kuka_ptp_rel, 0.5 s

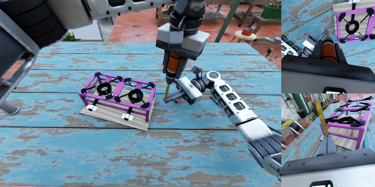R joints 28 29 -24 78 114 -97 93, 403 -110 92, -34 92 -21, 94 35 0, 1. L joints 100 -4 -84 77 99 -97 44, 399 -99 241, 0 0 -100, 61 79 0, 34. Torso joints 361. Base. Head 0 50. Camera 117 0 470, 64 0 -77, 0 -100 0

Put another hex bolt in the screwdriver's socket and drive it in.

R: PTP_REL {A1 0.09, A2 0.22, A3 -0.03, A4 0.52, A5 0.28, A6 0.15, A7 0.47}
R: GRIP(0.0)
L: PTP_REL {A1 -6.02, A2 -1.06, A3 7.95, A4 0.14, A5 -7.83, A6 -6.74, A7 0.67}
L: GRIP(24.3)
SET_torso({t1 -2.8})
